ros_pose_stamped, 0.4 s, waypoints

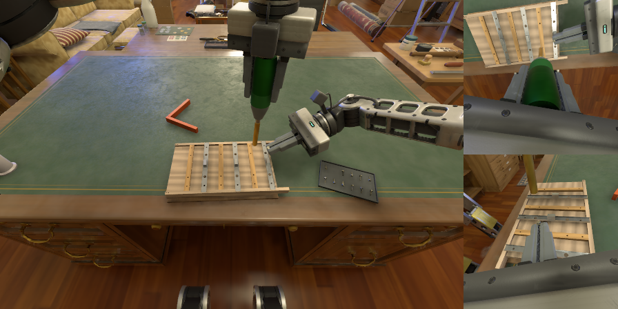R 442 -102 98, -25 90 -36, 95 30 9, 2. L 424 -54 270, 0 0 -100, -31 -95 0, 38. Base. Head 0 50. Camera 117 0 461, 64 0 -77, 0 -100 0
right_pose: {position: {x: 0.4420, y: -0.1020, z: 0.0977}, orientation: {x: -0.467, y: -0.682, z: -0.362, w: 0.432}}
right_gripper: {position: 0.0016}
left_pose: {position: {x: 0.4241, y: -0.0538, z: 0.2704}, orientation: {x: -0.988, y: 0.156, z: 0.000, w: 0.000}}
left_gripper: {position: 0.0375}
base: {forward: 0.0000, left: 0.0000, turn_left: 0.000}
head: {pan: -0.002, tilt: 0.872}

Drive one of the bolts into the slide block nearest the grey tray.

right_pose: {position: {x: 0.4430, y: -0.0719, z: 0.1035}, orientation: {x: -0.487, y: -0.597, z: -0.412, w: 0.487}}
right_gripper: {position: 0.0000}
left_pose: {position: {x: 0.4238, y: -0.0540, z: 0.2717}, orientation: {x: -0.986, y: 0.164, z: -0.001, w: -0.002}}
left_gripper: {position: 0.0000}
base: {forward: -0.0003, left: 0.0000, turn_left: 0.000}
